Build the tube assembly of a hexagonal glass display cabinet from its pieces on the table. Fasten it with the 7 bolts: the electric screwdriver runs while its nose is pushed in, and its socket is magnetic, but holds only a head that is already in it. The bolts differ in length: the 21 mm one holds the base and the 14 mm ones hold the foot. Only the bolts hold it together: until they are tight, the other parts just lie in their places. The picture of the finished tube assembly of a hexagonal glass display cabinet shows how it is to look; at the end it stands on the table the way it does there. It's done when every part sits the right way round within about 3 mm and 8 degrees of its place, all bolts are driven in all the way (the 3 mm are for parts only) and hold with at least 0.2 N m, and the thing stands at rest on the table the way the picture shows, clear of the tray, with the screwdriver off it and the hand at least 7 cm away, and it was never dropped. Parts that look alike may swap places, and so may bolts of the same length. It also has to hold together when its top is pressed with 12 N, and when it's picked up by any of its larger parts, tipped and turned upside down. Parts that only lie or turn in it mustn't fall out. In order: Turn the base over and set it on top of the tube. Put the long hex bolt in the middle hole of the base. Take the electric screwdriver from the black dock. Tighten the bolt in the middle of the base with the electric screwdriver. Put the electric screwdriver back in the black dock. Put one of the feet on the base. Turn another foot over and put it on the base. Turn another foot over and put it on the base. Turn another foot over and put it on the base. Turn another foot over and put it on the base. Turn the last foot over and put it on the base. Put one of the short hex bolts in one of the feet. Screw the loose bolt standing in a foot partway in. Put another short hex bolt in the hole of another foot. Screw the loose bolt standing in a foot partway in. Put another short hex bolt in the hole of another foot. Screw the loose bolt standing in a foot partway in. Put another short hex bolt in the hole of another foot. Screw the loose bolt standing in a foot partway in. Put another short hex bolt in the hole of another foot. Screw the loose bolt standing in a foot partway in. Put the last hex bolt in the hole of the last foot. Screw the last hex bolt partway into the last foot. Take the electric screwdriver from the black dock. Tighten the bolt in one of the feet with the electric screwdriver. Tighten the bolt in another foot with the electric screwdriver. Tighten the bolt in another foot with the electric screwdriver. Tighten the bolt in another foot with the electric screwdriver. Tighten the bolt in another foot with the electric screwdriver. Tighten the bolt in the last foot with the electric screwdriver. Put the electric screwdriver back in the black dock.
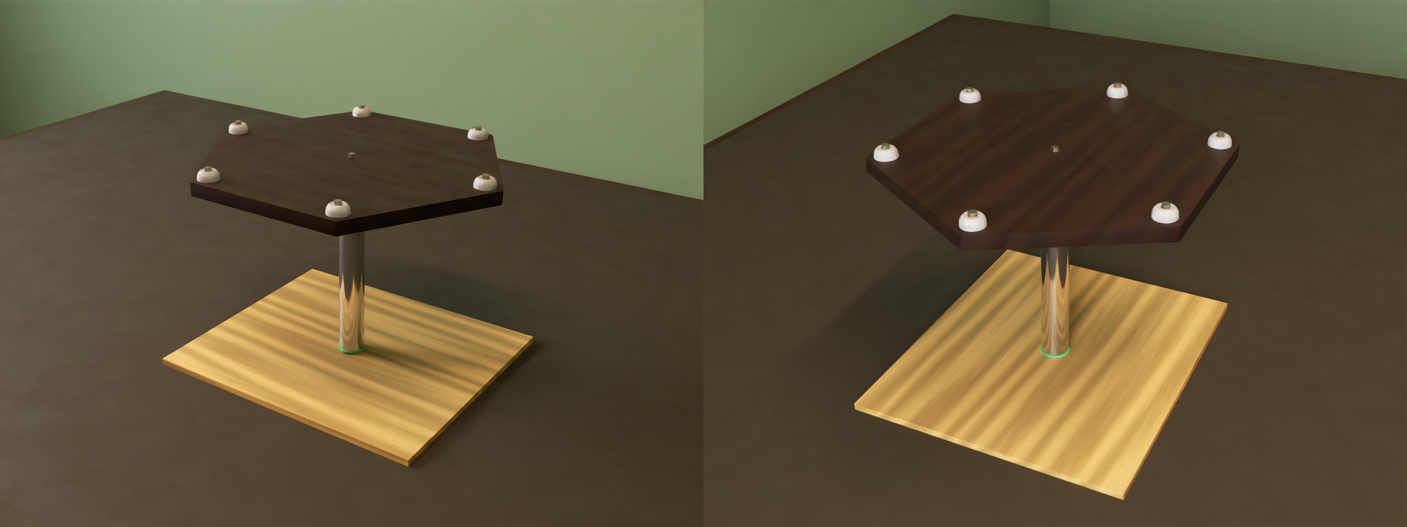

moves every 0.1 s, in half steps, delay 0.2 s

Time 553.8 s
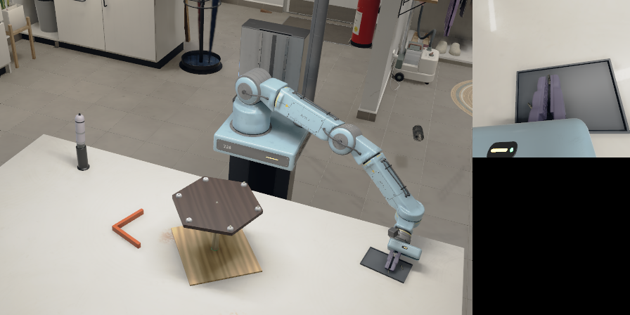C534 R644816569461557428412500548006e613749656

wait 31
R501496498
R501490498
R496482500500502500500
R485470503503504499500
R468460505506506497500
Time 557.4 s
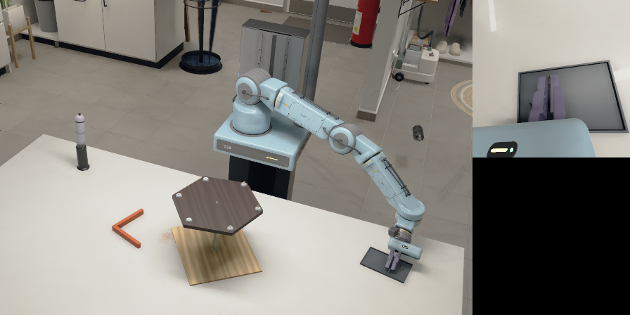C534 R644814569461557428412500548006e613748656

R450452505509508496500
R434448508510512494500
R421446512514516491500
R417448514515516492500
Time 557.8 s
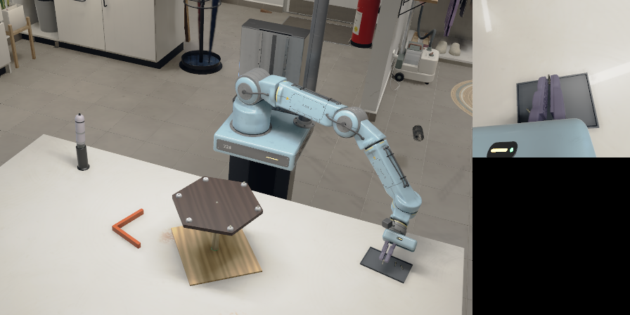C534 R636805570459561433415500552006e614731656

R414448512515516492500
R415448511514516491500
R416448512515516490500
R416448512515516490500
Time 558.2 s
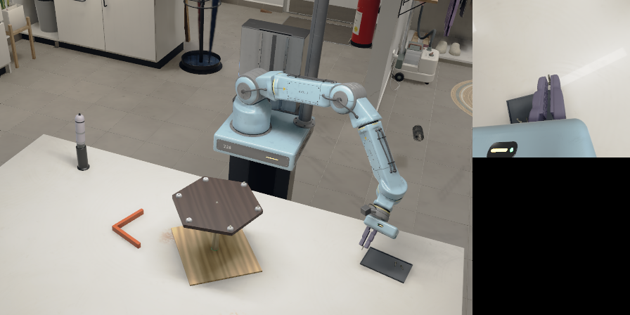C534 R618794573456571445421499562006e607707653

R416448512514516491500
R416448512514516491500
R414446512513518489500
R415446511513516489500
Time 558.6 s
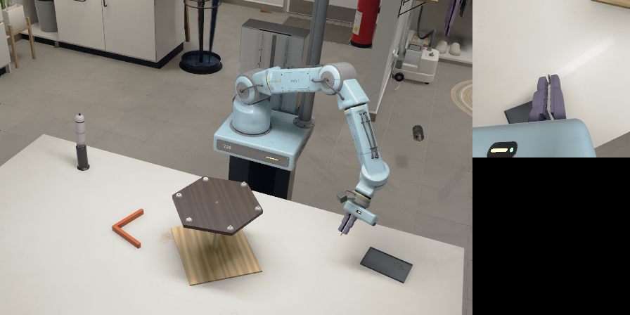C534 R600783576456579457429498570006e595689650

R419446511513516489500
R420446509513516489500
R417446510513516489500
R419450511511516488500
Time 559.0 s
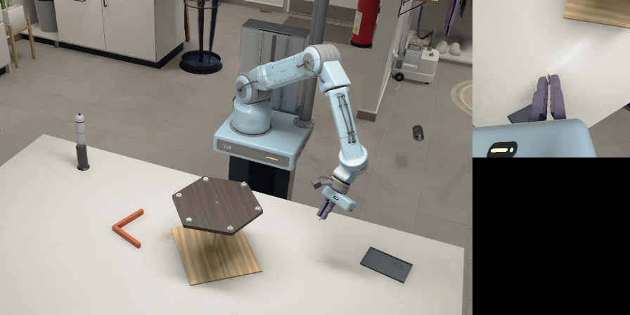C534 R582771579458586470438497578006e580674649

R416452509511516488500
R413462501511516488500
R411476493509516487500
R410486485509516487500
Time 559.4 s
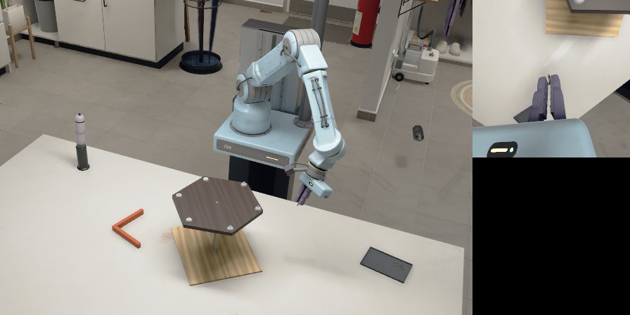C534 R564760581464591482447496585006e563663650

R406494481510516485500
R403498477509516484500
R404500475508514486500
R409500476508514486500
